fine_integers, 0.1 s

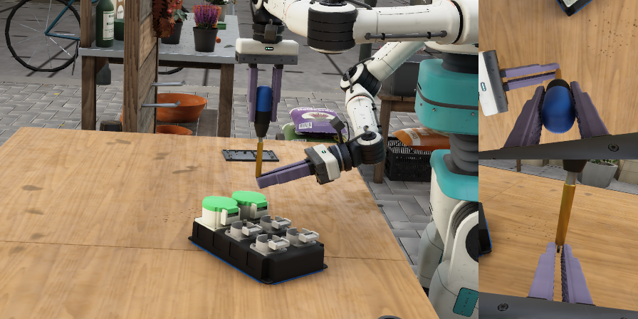R 467 73 825, 92 25 -31, 26 -97 0, 9. L 477 77 976, 0 0 -100, 96 29 0, 36. Base. Camera 337 1789 1363, 10 -96 -27, -99 -12 6
46748,7296,82504,-24068,-3186,-17402,942,47731,7698,97646,18667,25248,-18,3611,0,0,0

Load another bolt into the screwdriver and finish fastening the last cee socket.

46673,7263,82526,-24056,-3185,-17412,1394,47721,7675,97727,18665,25234,-19,34,-16,0,0
